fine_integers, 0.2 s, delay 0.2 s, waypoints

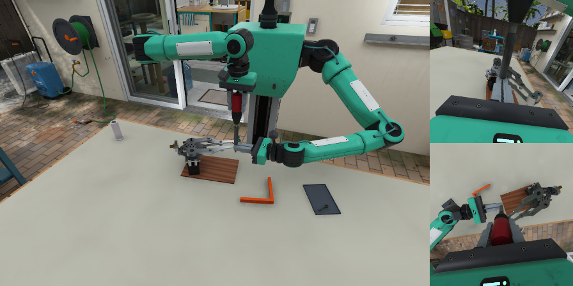R 501 0 1128, 0 0 -100, 0 -100 0, 36. L 500 7 952, -3 -99 -11, -100 3 1, 2. Base. Camera 1177 195 1510, -73 -31 -61, -37 93 -3
50148,-5,112828,-31395,28,73,3636,49995,674,95226,12748,-13020,11270,217,0,0,0

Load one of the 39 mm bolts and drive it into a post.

50206,-4,112674,-31433,73,-26,0,49966,659,95343,12810,-13042,11206,0,-2,45,0
